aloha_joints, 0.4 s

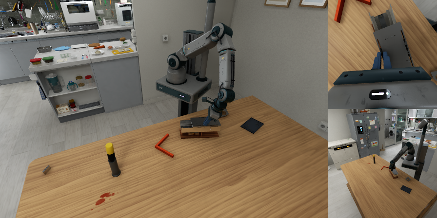R joints -90 49 -32 104 10 47 120, 296 396 124, 15 -33 -93, -89 -45 1, 6. Torso joints 572. Base. Camera 1062 707 811, -62 -52 -59, -63 77 -2
[-1.574, 0.858, -0.558, 1.810, 0.177, 0.818, 2.099, 0.06, 0.572, 0.000, 0.000, 0.000]

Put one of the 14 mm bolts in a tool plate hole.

[-1.569, 0.858, -0.556, 1.808, 0.178, 0.819, 2.096, 0.00, 0.572, 0.000, 0.000, 0.000]
